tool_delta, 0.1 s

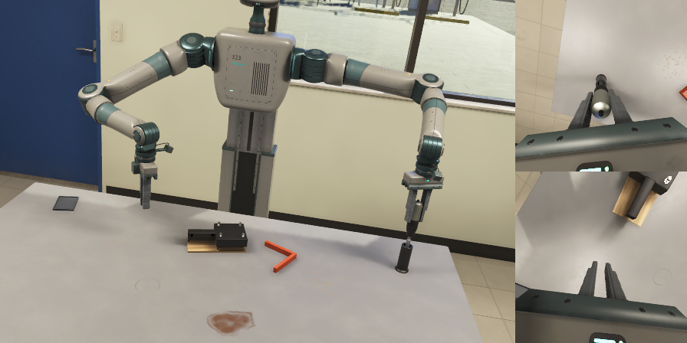R -307 872 1689, 0 100 0, 44 0 -90, 19. L 621 810 1640, 0 100 0, -96 0 -27, 37. Camera 1020, 4 39 92, 99 -10 0

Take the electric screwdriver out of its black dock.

R500500500500500500499 L500501459500500500473
